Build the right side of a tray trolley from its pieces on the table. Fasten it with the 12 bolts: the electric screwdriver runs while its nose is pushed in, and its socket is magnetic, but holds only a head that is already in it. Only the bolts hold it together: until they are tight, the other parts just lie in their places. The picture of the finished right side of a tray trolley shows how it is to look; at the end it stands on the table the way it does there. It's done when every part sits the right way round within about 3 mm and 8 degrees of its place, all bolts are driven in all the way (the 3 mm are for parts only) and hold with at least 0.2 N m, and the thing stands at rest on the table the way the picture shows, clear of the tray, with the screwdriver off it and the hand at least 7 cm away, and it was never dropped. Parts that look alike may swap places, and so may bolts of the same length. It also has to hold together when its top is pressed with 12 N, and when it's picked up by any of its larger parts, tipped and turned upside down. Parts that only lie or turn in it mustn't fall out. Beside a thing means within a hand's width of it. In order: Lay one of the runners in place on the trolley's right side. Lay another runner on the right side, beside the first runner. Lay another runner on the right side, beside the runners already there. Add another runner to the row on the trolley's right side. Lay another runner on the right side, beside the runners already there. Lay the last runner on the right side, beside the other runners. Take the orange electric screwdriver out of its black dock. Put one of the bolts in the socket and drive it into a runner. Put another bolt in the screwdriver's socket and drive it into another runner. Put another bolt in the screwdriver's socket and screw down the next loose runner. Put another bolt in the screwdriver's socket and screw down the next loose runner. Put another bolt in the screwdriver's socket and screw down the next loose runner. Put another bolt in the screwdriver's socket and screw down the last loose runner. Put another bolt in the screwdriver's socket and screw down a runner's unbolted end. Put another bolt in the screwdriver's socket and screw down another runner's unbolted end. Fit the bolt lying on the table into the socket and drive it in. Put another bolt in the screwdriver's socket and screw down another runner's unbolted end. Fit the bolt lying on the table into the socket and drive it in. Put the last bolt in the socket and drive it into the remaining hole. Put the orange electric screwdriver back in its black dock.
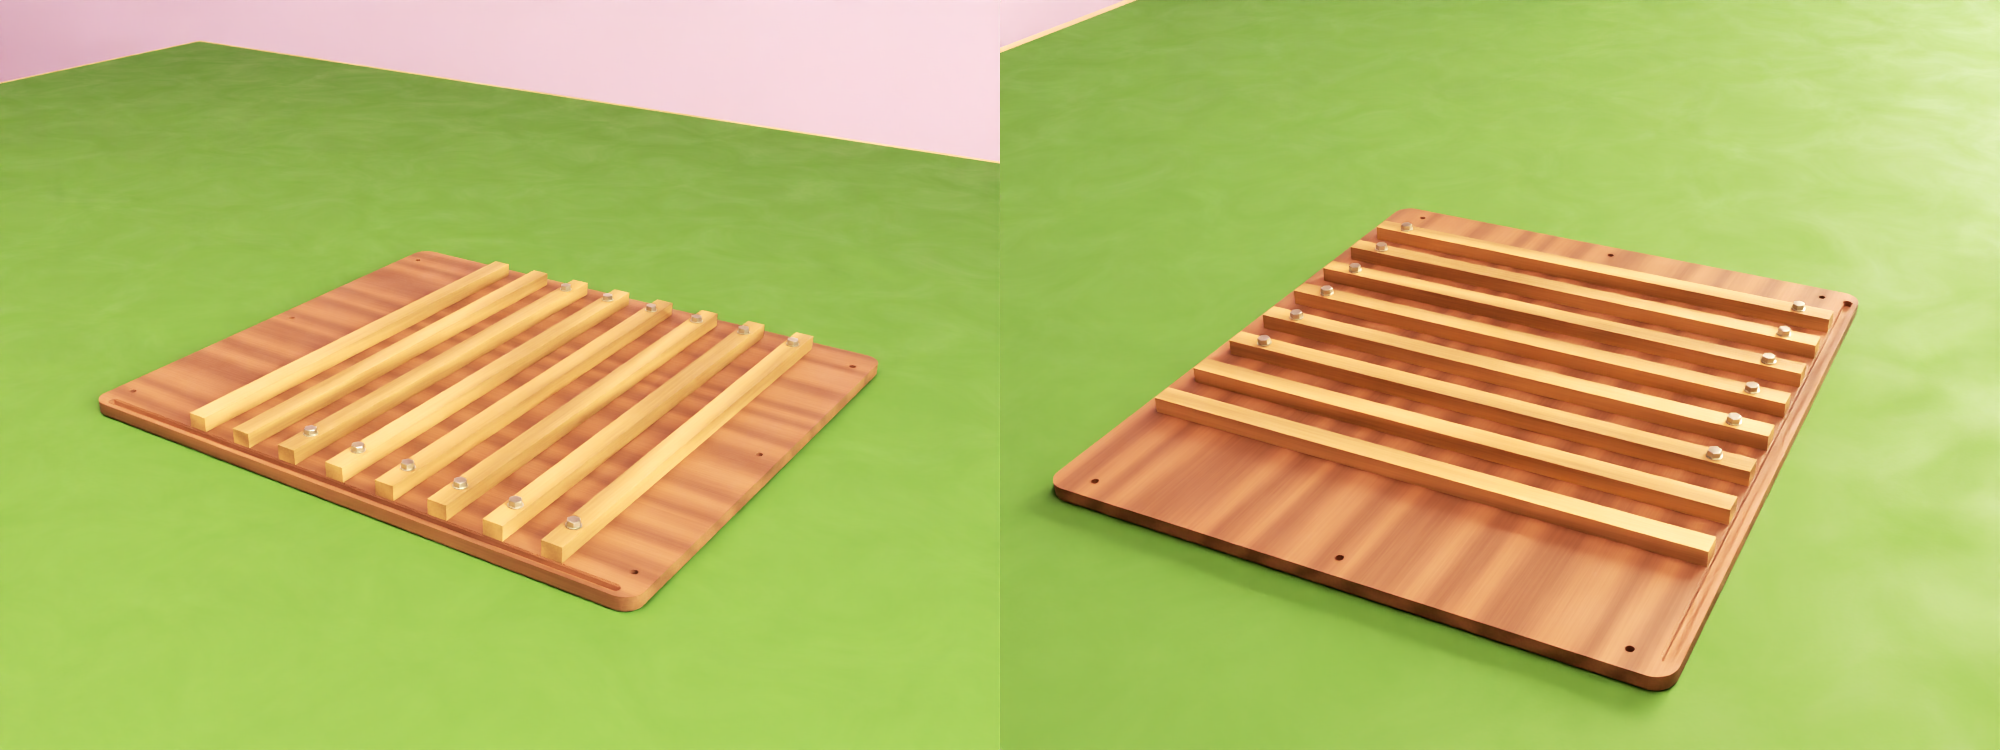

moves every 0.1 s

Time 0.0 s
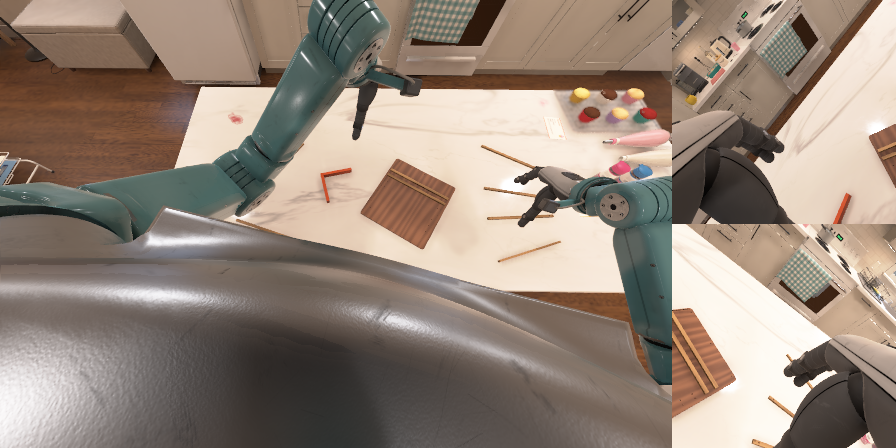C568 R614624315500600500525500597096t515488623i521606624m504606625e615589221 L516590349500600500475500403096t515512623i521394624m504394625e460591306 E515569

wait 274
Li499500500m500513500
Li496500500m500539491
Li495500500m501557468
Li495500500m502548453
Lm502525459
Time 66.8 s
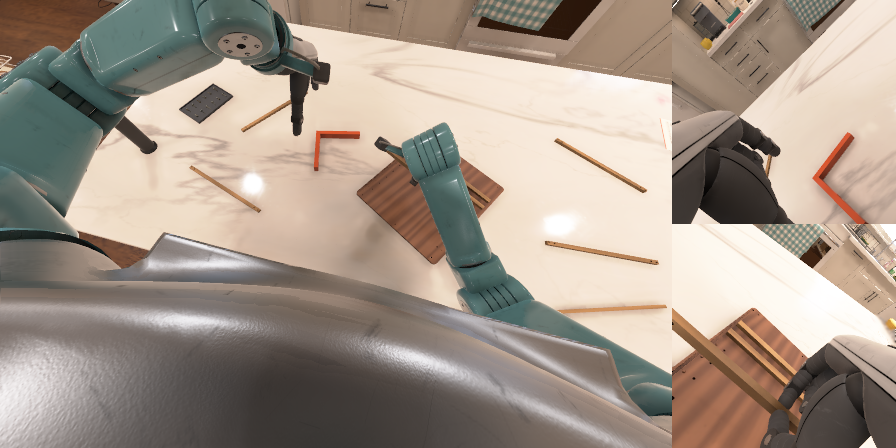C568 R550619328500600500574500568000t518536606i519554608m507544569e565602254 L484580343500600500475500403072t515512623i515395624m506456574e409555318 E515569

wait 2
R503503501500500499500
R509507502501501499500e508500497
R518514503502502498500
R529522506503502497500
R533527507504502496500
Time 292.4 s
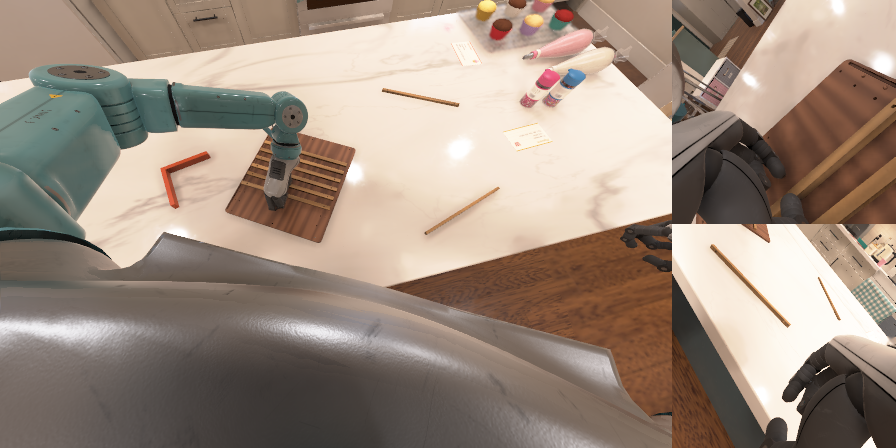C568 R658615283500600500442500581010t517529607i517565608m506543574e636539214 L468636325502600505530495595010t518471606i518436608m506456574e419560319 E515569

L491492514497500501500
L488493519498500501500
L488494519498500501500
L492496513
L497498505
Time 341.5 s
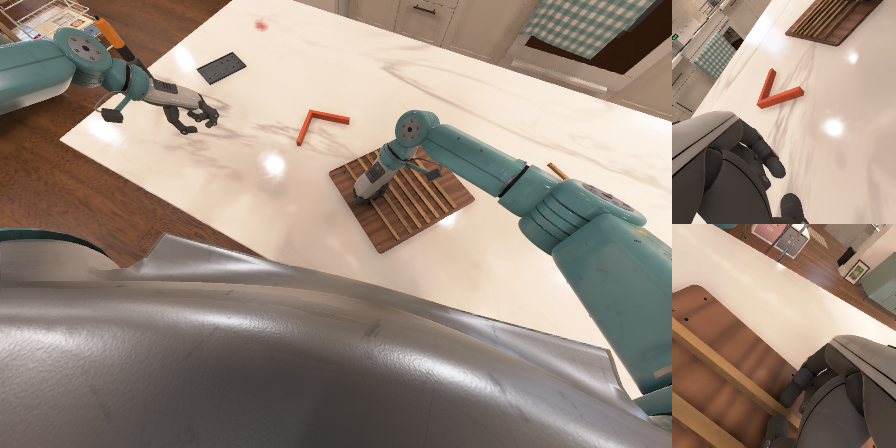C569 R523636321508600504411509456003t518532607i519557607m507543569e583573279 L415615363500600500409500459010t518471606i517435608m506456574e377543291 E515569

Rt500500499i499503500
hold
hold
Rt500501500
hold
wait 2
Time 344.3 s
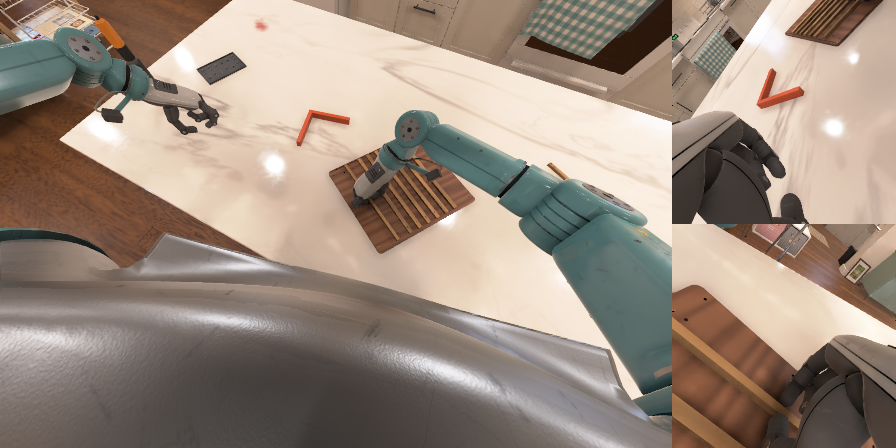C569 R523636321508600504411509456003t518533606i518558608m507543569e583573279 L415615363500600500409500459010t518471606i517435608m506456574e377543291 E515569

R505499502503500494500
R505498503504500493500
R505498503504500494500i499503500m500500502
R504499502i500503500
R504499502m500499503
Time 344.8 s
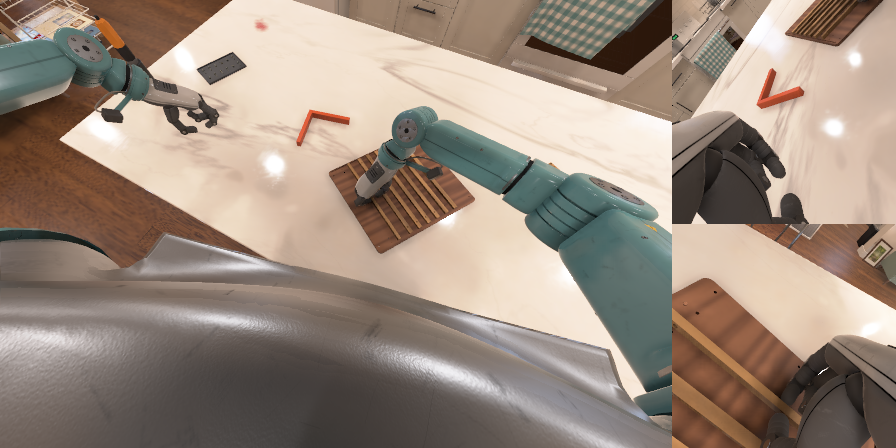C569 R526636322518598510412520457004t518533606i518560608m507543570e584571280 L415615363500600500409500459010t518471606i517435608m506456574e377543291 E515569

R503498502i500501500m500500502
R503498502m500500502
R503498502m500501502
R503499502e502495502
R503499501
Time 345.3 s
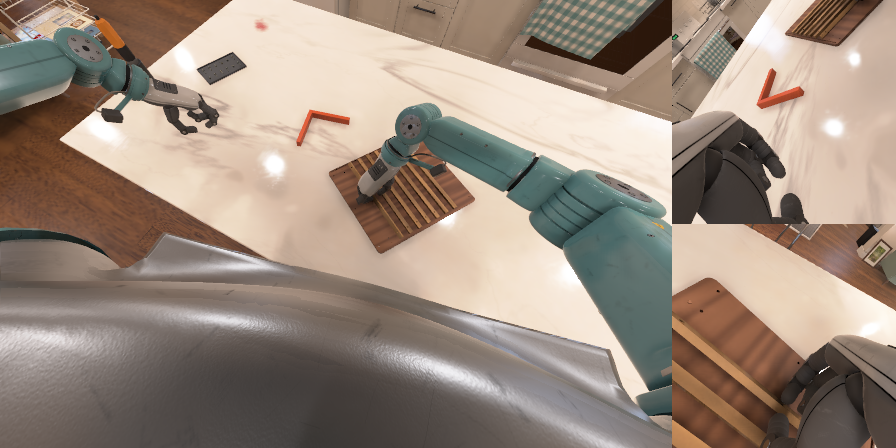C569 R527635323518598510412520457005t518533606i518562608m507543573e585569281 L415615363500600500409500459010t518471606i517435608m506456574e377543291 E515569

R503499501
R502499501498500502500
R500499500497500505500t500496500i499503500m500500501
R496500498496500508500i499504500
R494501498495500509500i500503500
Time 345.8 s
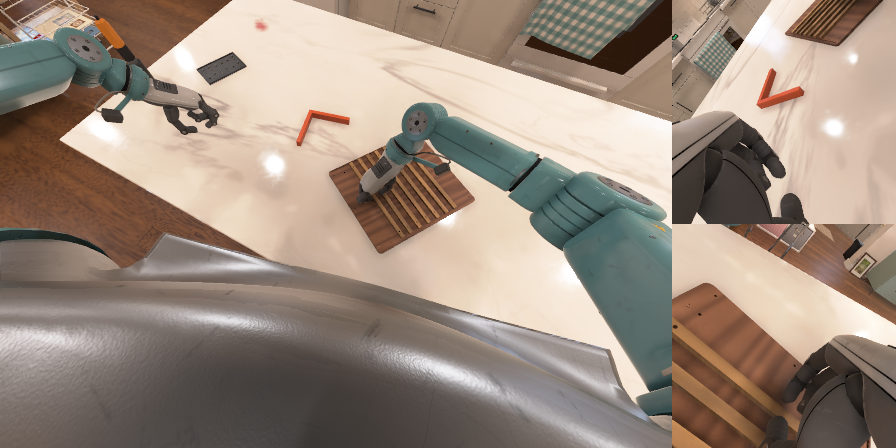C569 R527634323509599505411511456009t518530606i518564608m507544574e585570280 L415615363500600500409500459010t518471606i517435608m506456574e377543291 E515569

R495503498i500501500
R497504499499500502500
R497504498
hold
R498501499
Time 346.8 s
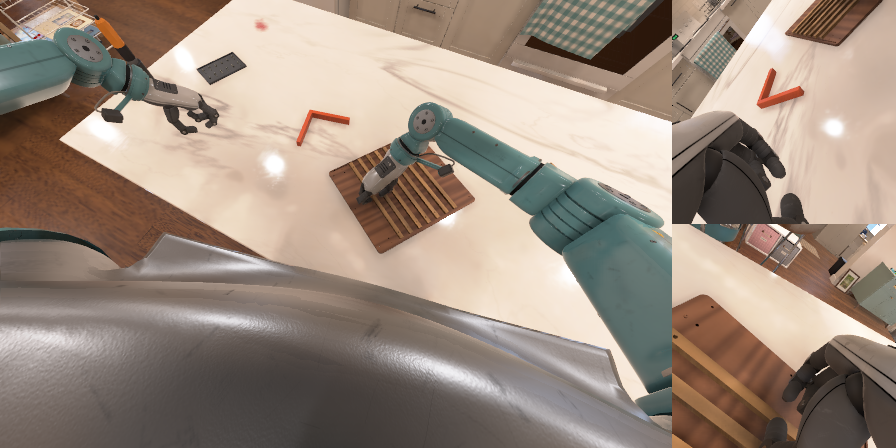C569 R527633321502600501410502456010t518529606i518565608m507544574e586571279 L415615363500600500409500459010t518471606i517435608m506456574e377543291 E515569

R520493491499500502500
R518493491499500502500
R511496495
hold
hold
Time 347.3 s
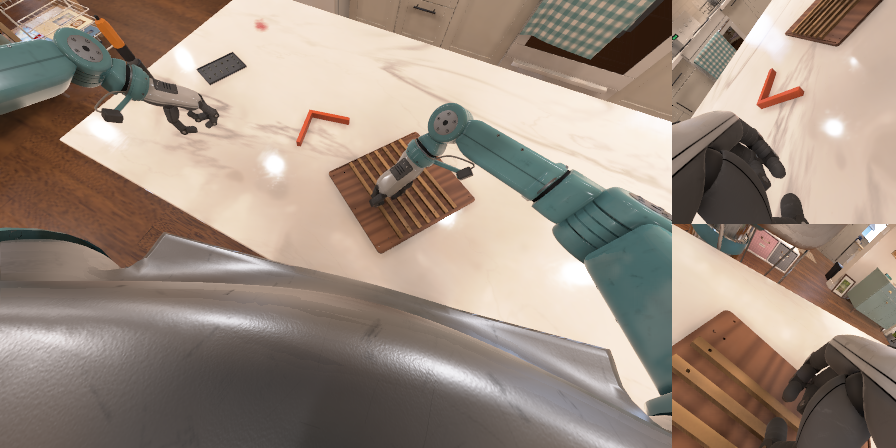C569 R533631318500600500410500456010t518529606i518565608m507544574e593571275 L415615363500600500409500459010t518471606i517435608m506456574e377543291 E515569

R500500500
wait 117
R501499500
R502498500500501500500
R507496500500505500500
R513495501500510500500
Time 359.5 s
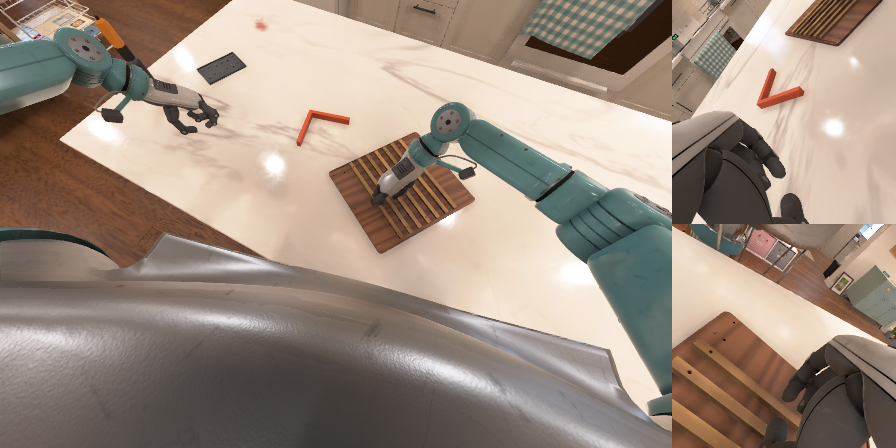C569 R535630318500600500409500459010t518529606i518565608m507544574e595571274 L415615363500600500409500459010t518471606i517435608m506456574e377543291 E515569

R523495501500516500500t500501500
R531496501500522501500
R538497501500527501500e535494471
R541497501500530500500
R542497501500531500500i500499500
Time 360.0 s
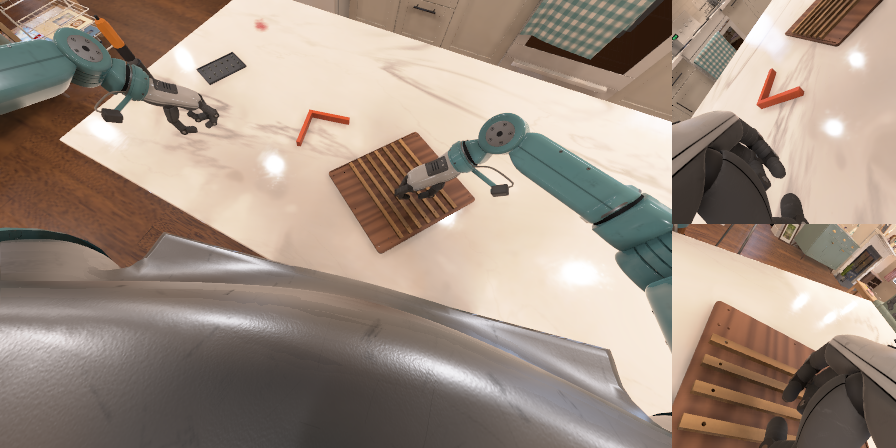C569 R549628318500600500400500495010t518530606i518565608m507544574e610568261 L415615363500600500409500459010t518471606i517435608m506456574e377543291 E515569

R543497501500531500500i500499500
R543497502500531500500t500502499i500498499m500500499
R543497502500531500500t500501500i500499500m499500500
R543497502500530500500
R543497502500530500500t500499500m500500501
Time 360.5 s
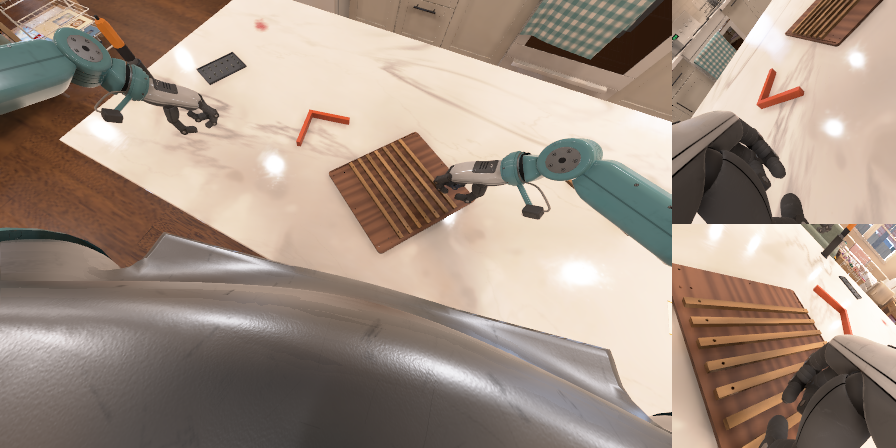C569 R575626319500600500417500556008t518531606i518563608m506543574e622564243 L415614363500600500409500459010t518471606i517435608m506456574e377543291 E515569

R543498502500531500500t500500501
R543498502500531500500t500499500
R542498502500531500500t500502499i500498499m500500499
R543497502500531500500t500500499i500499500m499500500
R542497501500531500500t500502499i500498499m500500499
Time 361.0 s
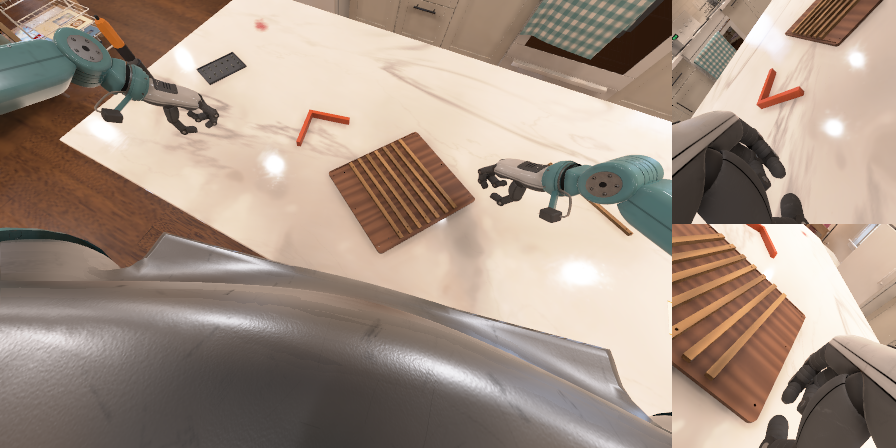C569 R598625320500600500461500592007t518531606i518562607m506543574e628558231 L415615363500600500409500459010t518471606i517435608m506456574e377543291 E515569

R542496502500531500500t500500501i500500501m500500501
R542497502500531500500e503493492
R543497502500531499500t500500501
R544497502500532499500
R543497502500532500500
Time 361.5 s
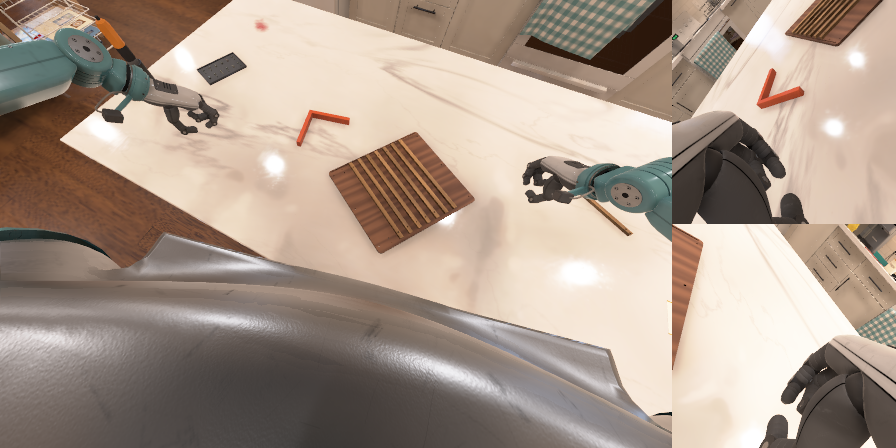C569 R621623321500600500518500598006t518532607i518563608m506543575e629556227 L415615363500600500409500459010t518471606i517435608m506456574e377543291 E515569

R543497502500531500500
R544497501500531499500
R544497501500531499500
R541497502500530500500
R537497502500527500500
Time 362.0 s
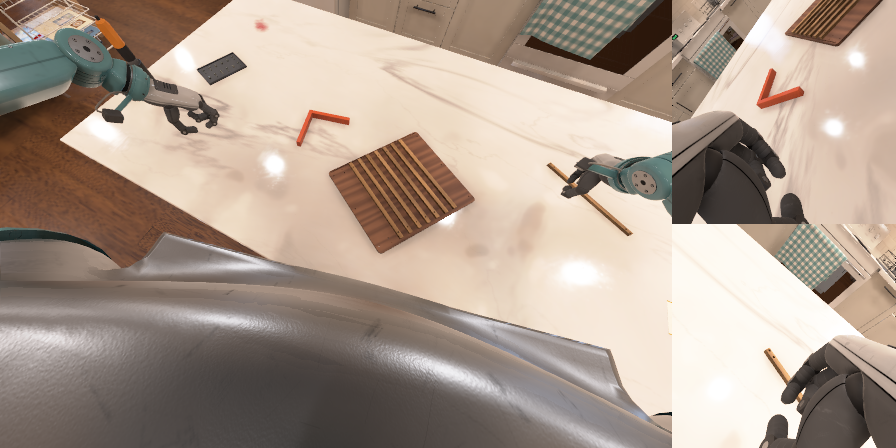C569 R645621321500600500569500572006t518532607i518563608m506543575e628558231 L415615363500600500409500459010t518471606i517435608m506456574e377543291 E515569

R531497502500523499500
R522498502500517499500
R513499501500511499500
R507500500
R502500500500501500500
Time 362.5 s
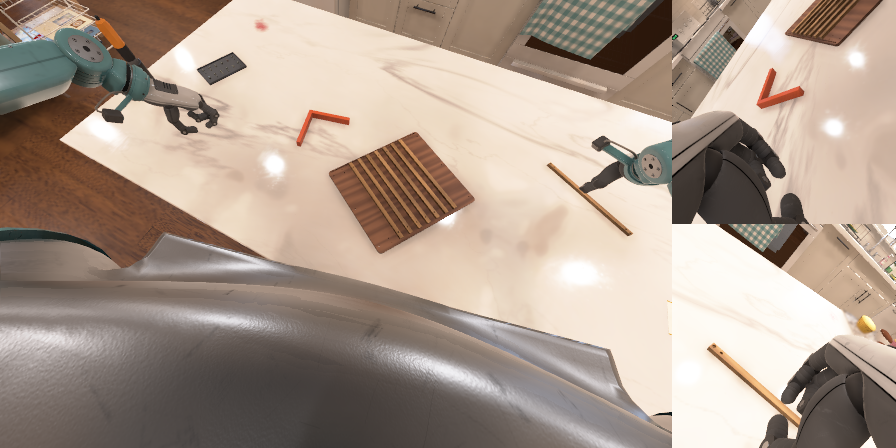C569 R656620321500600500586500551006t518532607i518563608m506543575e626560236 L415615363500600500409500459010t518471606i517435608m506456574e377543291 E515569

hold
hold
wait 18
R501501500
R506504500
R512509501500500499500
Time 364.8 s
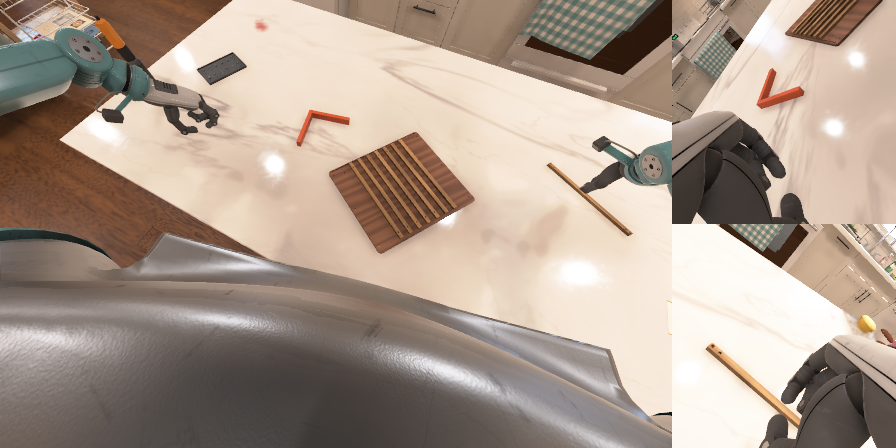C569 R657621321500600500586500551006t518532607i518563608m506543575e626561237 L415615363500600500409500459010t518471606i517435608m506456574e377543291 E515569

R520516501e498503507
R527522501501500499500
R531524501501500498500
R529523502501500498500
R522521502
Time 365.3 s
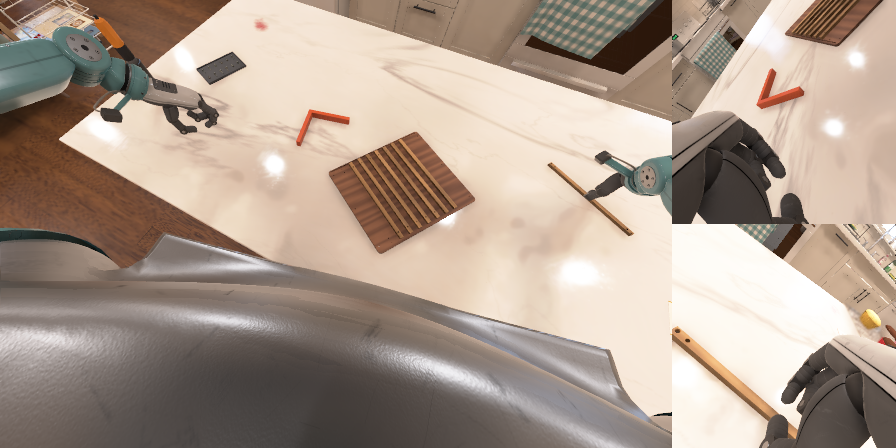C569 R671631322502600501586498551006t518532607i518562608m506543575e622564243 L415614363500600500409500459010t518471606i517435608m506456574e377543290 E515569

R514517501501500499500
R506511500
R501506499
R498504499
R496504498
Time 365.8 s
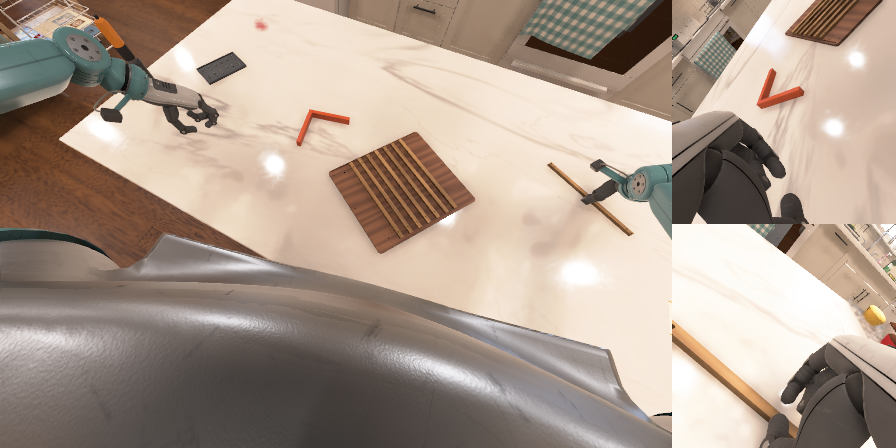C569 R674637322503600502586497551005t518533606i518562608m506543575e620566247 L415614363500600500409500459010t518471606i517435608m506456574e377543291 E515569

R495504497
R495504496499500501500
R495504496498500502500t500498502
R496501498499500503500
hold
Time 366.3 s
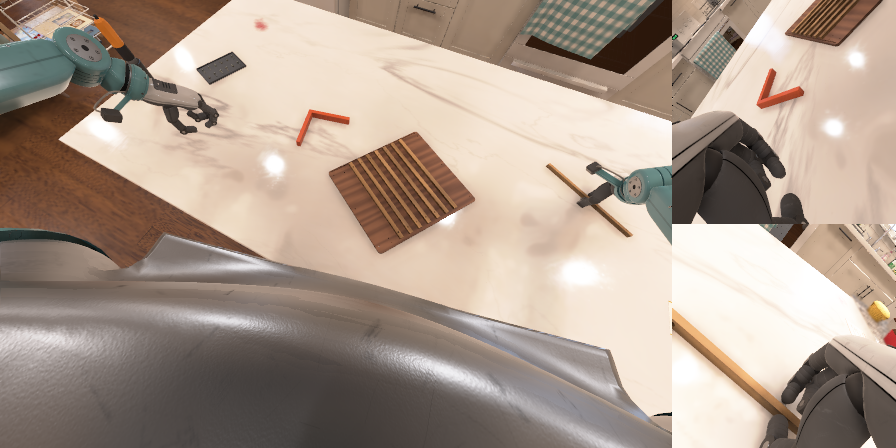C569 R671638320500600500586500551006t518532607i518562608m506543575e621566245 L415614363500600500409500459010t518471606i517435608m506456574e377543290 E515569

R499500499
Rt500500499
hold
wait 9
Rt500503501i500496500
Rt500504501i501494500
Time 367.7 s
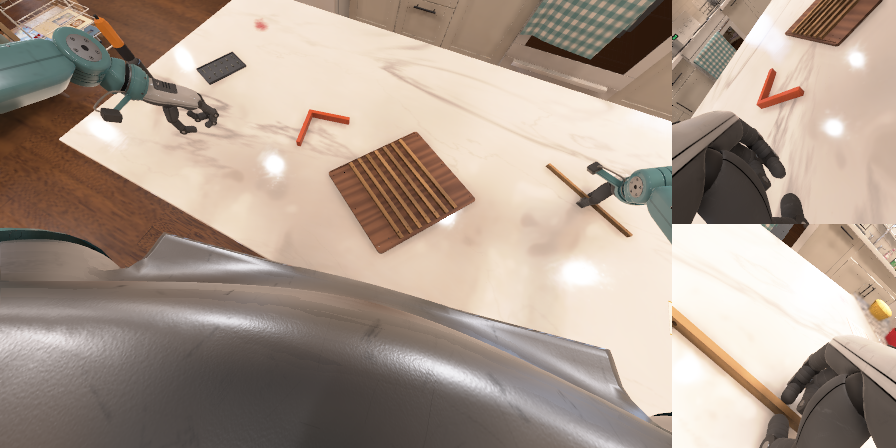C569 R671638320500600500586500551004t518533606i518561608m506543575e621566244 L415614363500600500409500459010t518471606i517435608m506456574e377543290 E515569

Rt500504500
Rt500503500i501494500
Ri500494500
Rt500499500i500497499
Rt500499499m500500498
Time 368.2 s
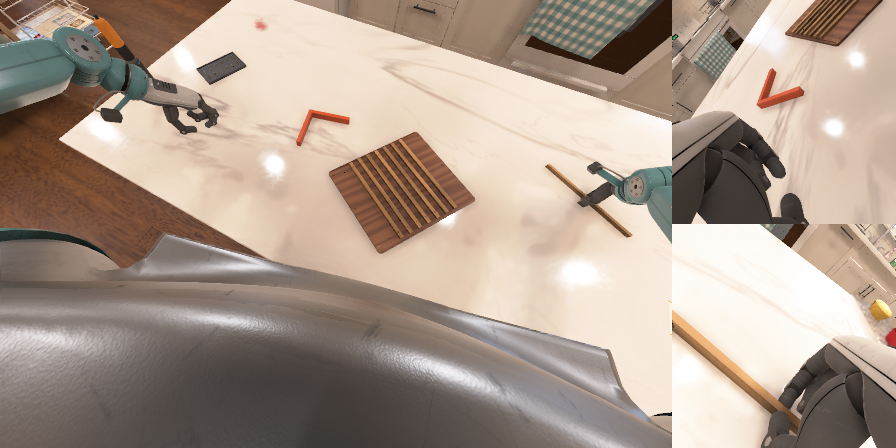C569 R671638320500600500586500551000t517535607i519555609m506543575e621566244 L415614363500600500409500459010t518471606i517435608m506456574e377543291 E515569

Rm500500497
Rt500503498i500497498m500500497
Ri500497499m500500497
Rm500500497
Rm500500497
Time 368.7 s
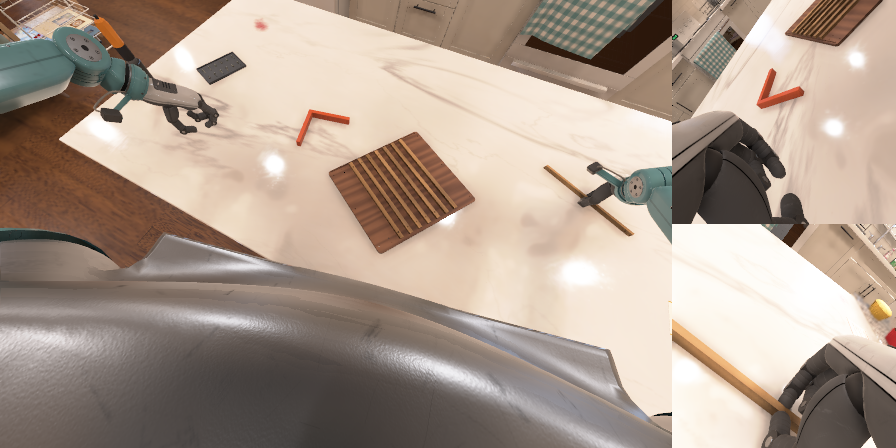C569 R671638320500600500586500551000t517535606i519554608m506544570e621566244 L415614363500600500409500459010t518471606i517435608m506456574e377543290 E515569

Rt501502500
hold
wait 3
Rt500502499
hold
hold
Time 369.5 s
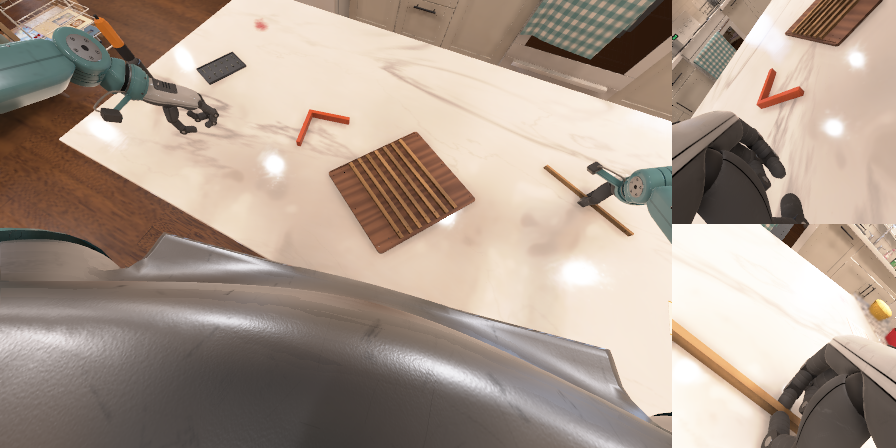C569 R671638320500600500586500551000t518535606i519554608m506543569e621566244 L415614363500600500409500459010t518471606i517435608m506456574e377543291 E515569

hold
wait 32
R500499500
R500497500
R500492500
R500487500500499500500
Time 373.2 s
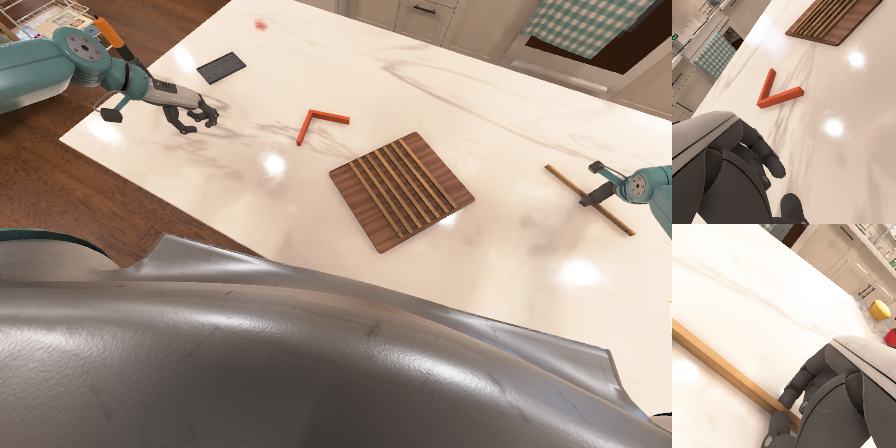C569 R671636320500600500586500551000t517535606i519554608m506543569e621565244 L415614363500600500409500459010t518471606i517435608m506456574e377543290 E515569

R495484500500496500500
R488483499500492500500
R477485499500486500500
R468488498499479500500
R459492498499474500500e510487477
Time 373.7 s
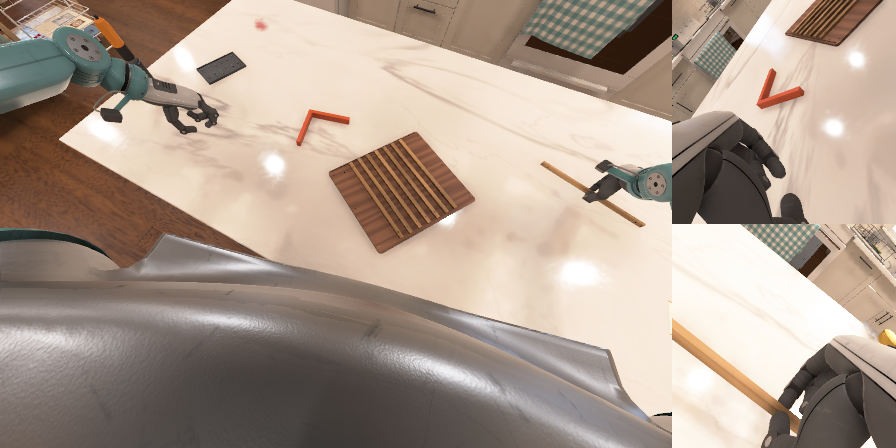C569 R662628320501600500574500567000t517535606i519554608m506543569e626561235 L415614363500600500409500459010t518471606i517435608m506456574e377543291 E515569

R453496498500470501500
R451497498500468501500
R451497498500468501500
R451497498500468501500
R451497499500468501500
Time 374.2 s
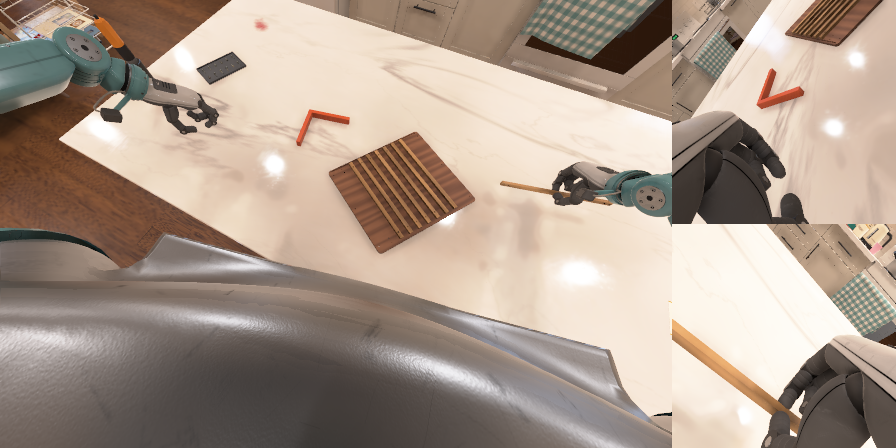C569 R636626319501600500525500597000t517535606i519554608m506543569e629556226 L415614363500600500409500459010t518471606i517435608m506456574e377543291 E515569

R451497499500468501500
R451496498500468501500
R451496498500468501500
R450496498500467501500
R450496498500467500500
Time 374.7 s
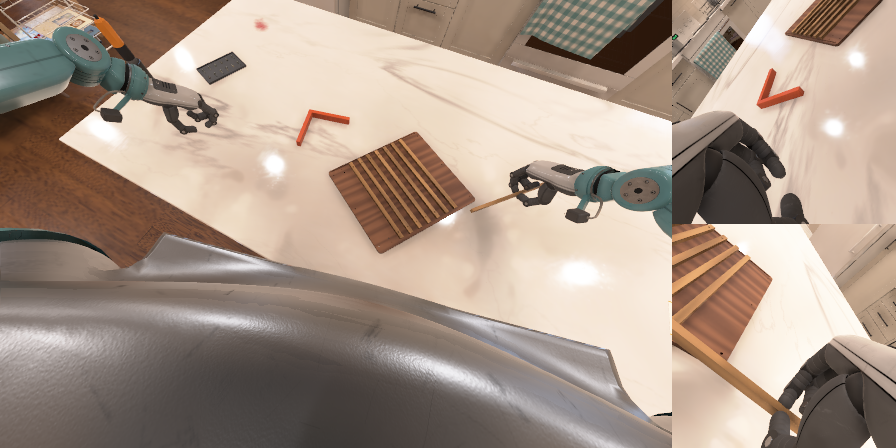C569 R610624318500600500467500594000t517535606i519554608m506543569e629556228 L415614363500600500409500459010t518471606i517435608m506456574e377543291 E515569

R450496498500468500500e495505516
R450496498500469501500
R451496498500469501500
R451497498499468500500
R452496499499468500500
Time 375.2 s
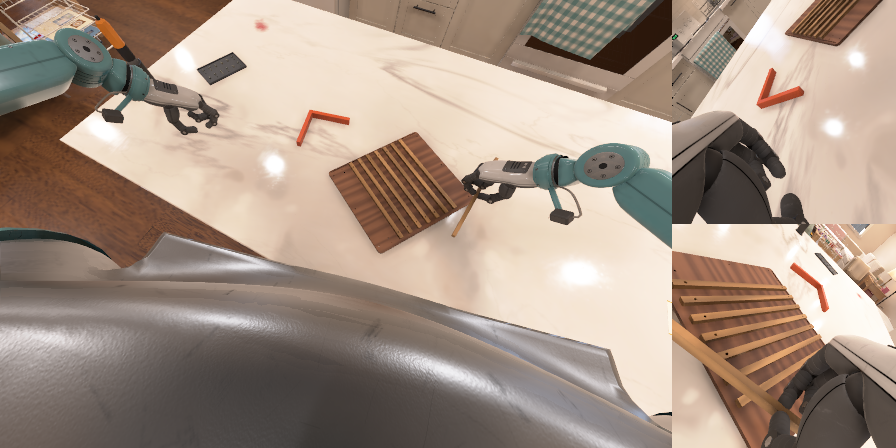C569 R583623317500600500419500559000t517535606i519554608m506543569e625561238 L415615363499600500409499459010t518471606i517435608m506456574e377543291 E515569

R452495499500468500500
R451495499500469501500
R451496498500469501500e479507537
R452496498500469500500
R451496498500469500500
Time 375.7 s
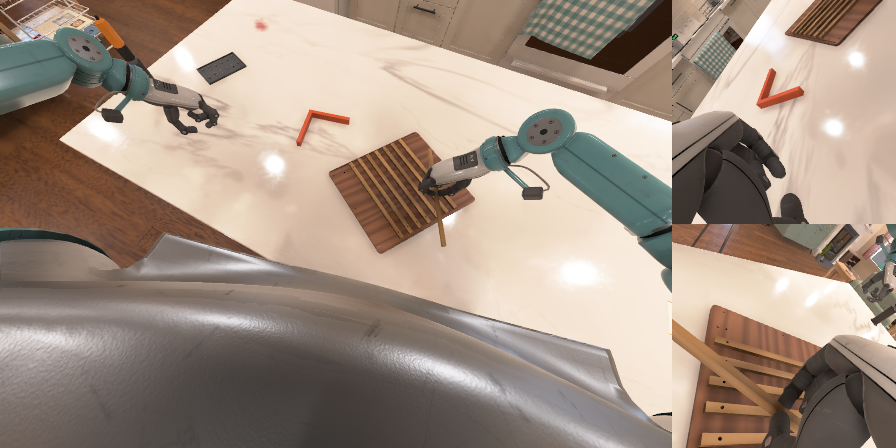C569 R557620316500600501400500504000t517535606i519554608m506543569e615566257 L415615363499600500409499459010t518471606i517435608m506456574e377543291 E515569

R452496498499469500500
R457496498499472500500
R463497499500476500500
R473498499500483500500
R483499499500489500500
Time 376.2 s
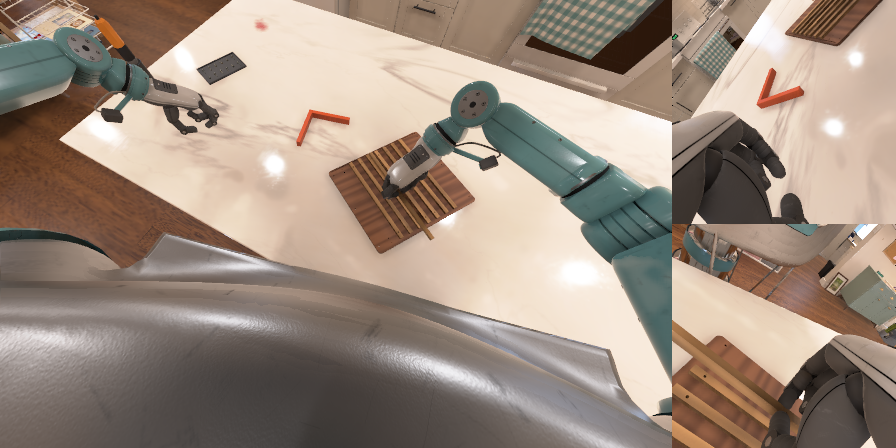C569 R536618316500600500410500457000t517535606i519554608m506543569e598568274 L415614363499600500409499459010t518471606i517435608m506456574e377543291 E515569

R492499500
hold
R499500500500500500500
hold
R500500500
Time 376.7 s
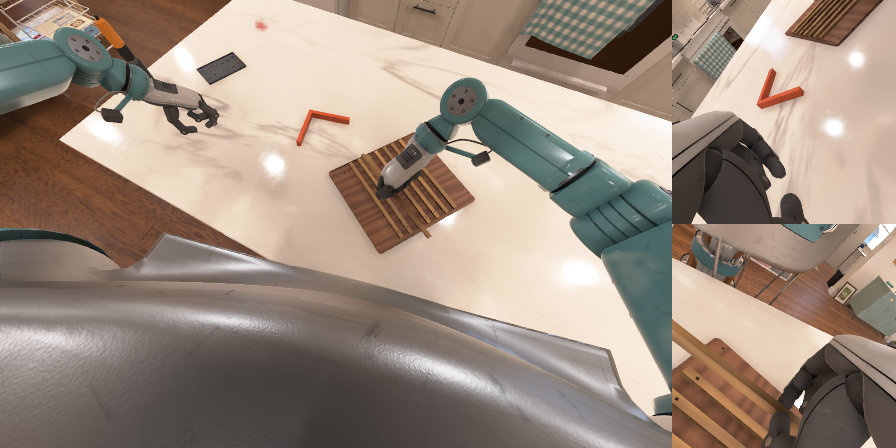C569 R533618316500600500412500453000t517535606i519554608m506543569e596568275 L415614363500600500409500459010t518471606i517435608m506456574e377543291 E515569

hold
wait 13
R499501500
R493505501501500499500
R486511501501501498500
R474518501502503497500e483505507
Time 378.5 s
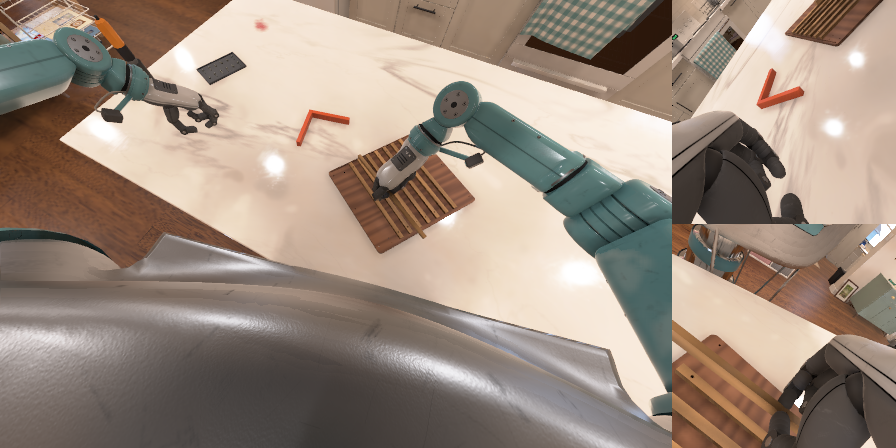C569 R530620316501600500411501454000t517535606i519554608m506543569e594569276 L415614363500600500409500459010t518471606i517435608m506456574e377543291 E515569

R465525501503503496500
R467527502503503496500
R474527502502503497500
R486522501
R495515500501500499500
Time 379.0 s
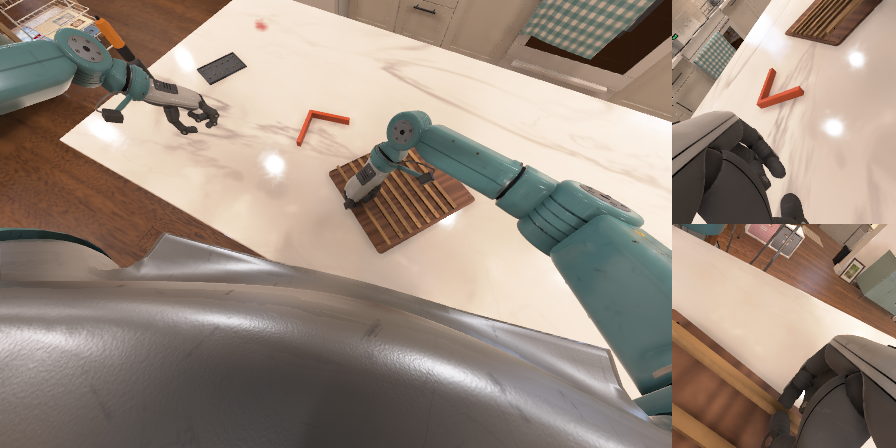C569 R516634317507600503409508458000t517535606i519554608m506543569e582574279 L415615363499600500409499459010t518471606i517435608m506456574e377543291 E515569

R499510500
R500505500
R500502500
hold
hold
Rt501502500
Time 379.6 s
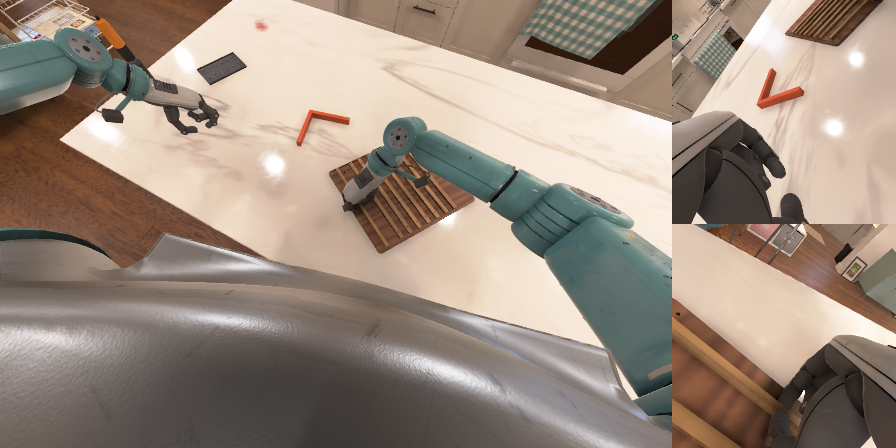C569 R516637317508600504410509458000t517535606i519553608m506543569e581574279 L415615363500600500409500459010t518471606i517435608m506456574e377543291 E515569

hold
hold
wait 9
Rt500502499
hold
hold
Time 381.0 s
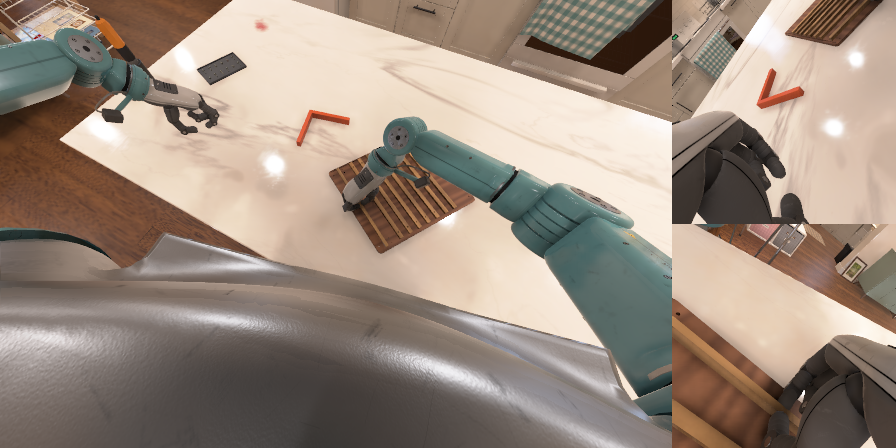C569 R516637317508600504410509458000t518535607i519553608m506543569e581574279 L415615363500600500409500459010t518471606i517435608m506456574e377543291 E515569

hold
Ri500499499
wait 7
Ri500499500
hold
hold
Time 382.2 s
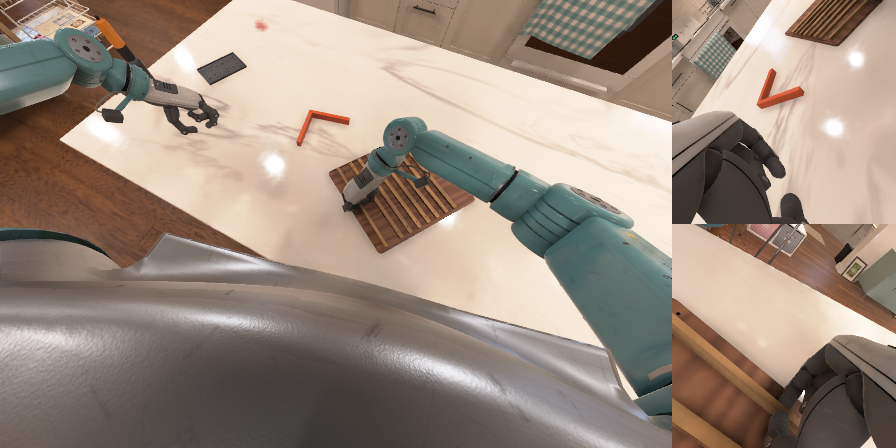C569 R516637317508600504410509458000t518535606i519554608m506543569e581574279 L415615363500600500409500459010t518471606i517435608m506456574e377543291 E515569

Rt500501499
Rt500501500i500499500
R501500500t500499500i500501500
hold
Rt500498500i500502500
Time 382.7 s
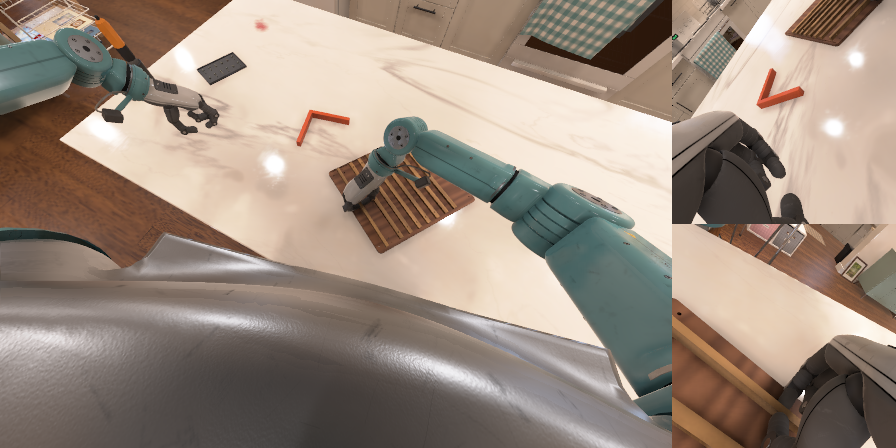C569 R516637317508600504410509458000t518534606i519554608m506543569e581574279 L415615363500600500409500459010t518471606i517435608m506456574e377543291 E515569

Rt500497500i500503500
Rt500496500i499504500
Rt500498500i499504500
Rt500501500i499503500
hold
hold
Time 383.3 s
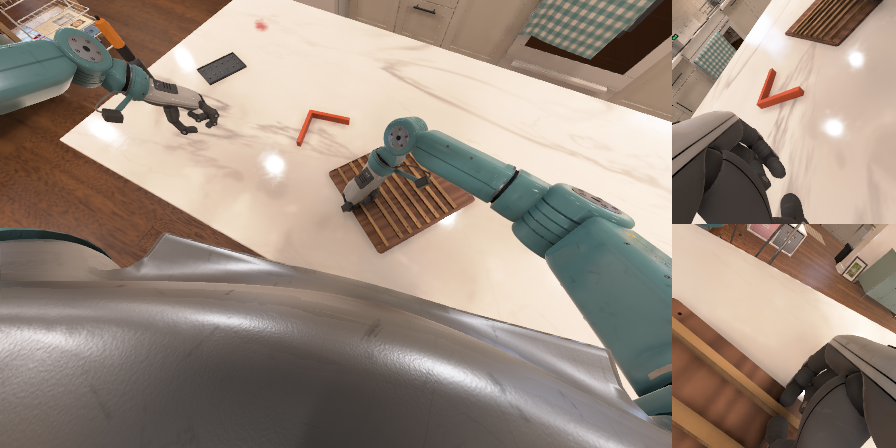C569 R516637317508600504410509458005t518532606i518559607m506543569e581574279 L415615363500600500409500459010t518471606i517435608m506456574e377543291 E515569

hold
hold
hold
hold
hold
Ri500500501
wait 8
Ri500499500
hold
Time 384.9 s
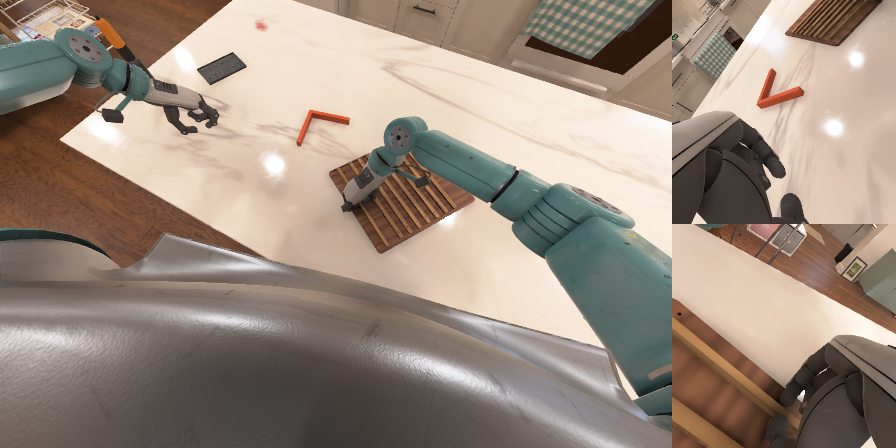C569 R516636317508600504410509458004t518532606i518559608m506543569e581574279 L415615363500600500409500459010t518471606i517435608m506456574e377543291 E515569

hold
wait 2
R500501500
Rt500503500i500497500m500500506
Rt500505500i500495500
hold
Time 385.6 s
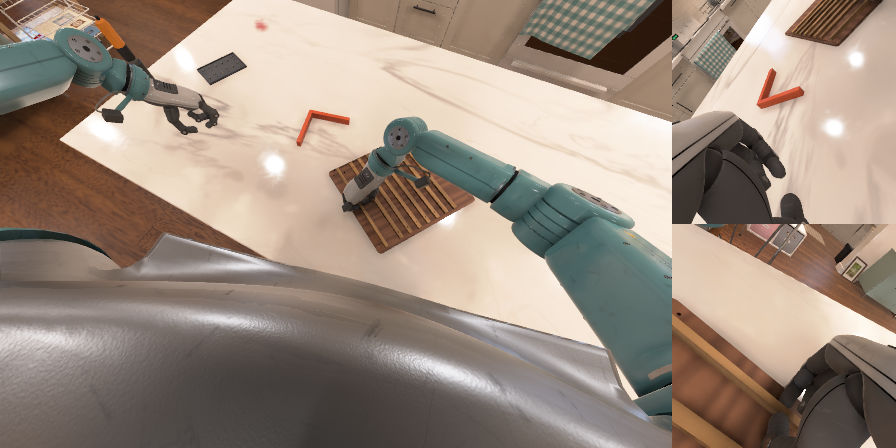C569 R516637317508600504410509458000t518535607i519555608m506543574e581574279 L415615363500600500409500459010t518471606i517435608m506456574e377543291 E515569

Rt500504500i501496500
Rt500500499i500499499m500500499
Rm500500498
Rm500500497
hold
R500500501i500499500m500500498
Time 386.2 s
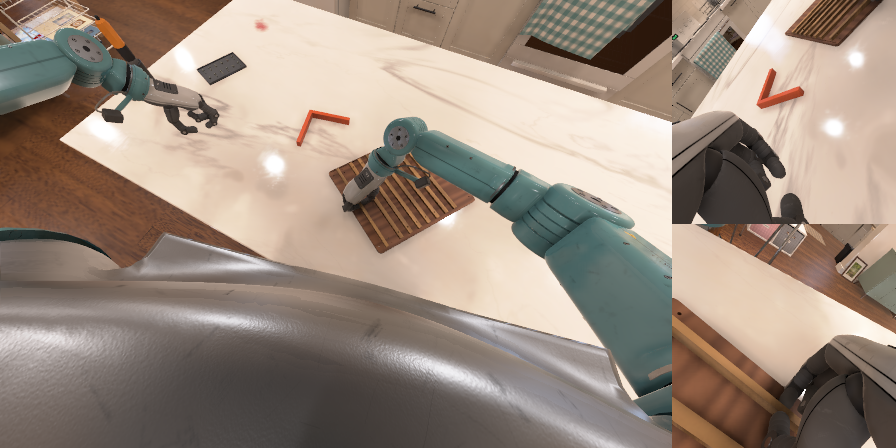C569 R516637317508600504410509458000t518535606i519555607m507543572e581575279 L415615363500600500409500459010t518471606i517435608m506456574e377543291 E515569

Rt500501500
hold
hold
R499501500
hold
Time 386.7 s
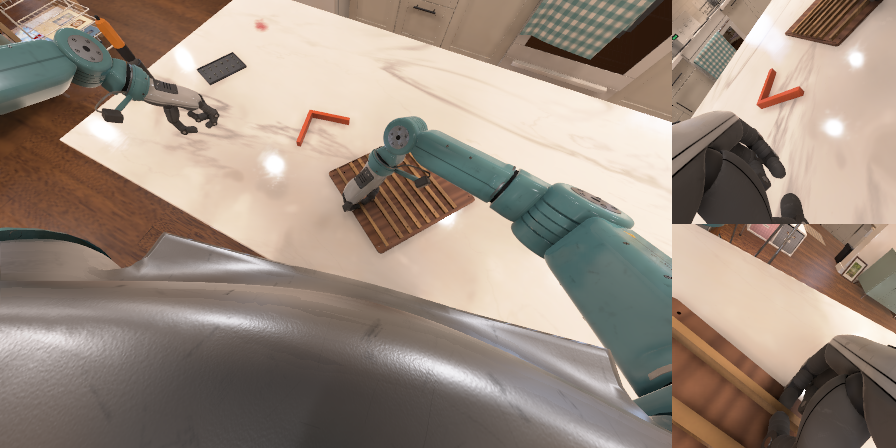C569 R516637317508600504410509458000t518535606i519555607m507543571e581574279 L415615363500600500409500459010t518471606i517435608m506456574e377543291 E515569

hold
hold
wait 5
Rt500501500
R500500500t500499500i500501500
hold
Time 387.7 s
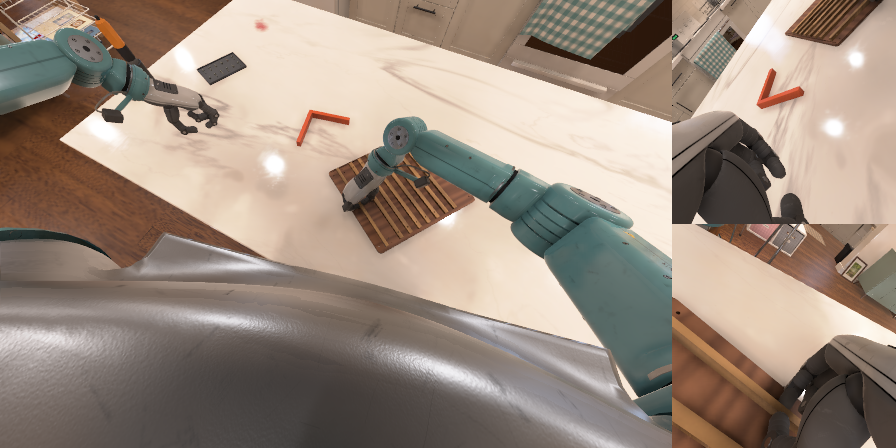C569 R516637317508600504410509458000t518534607i519554607m507543570e581574279 L415615363500600500409500459010t518471606i517435608m506456574e377543291 E515569

Rt500498500i500502500
Rt500497501i499503500
Rt500497500i499504500
Rt500499500
Rt500501499i500503500
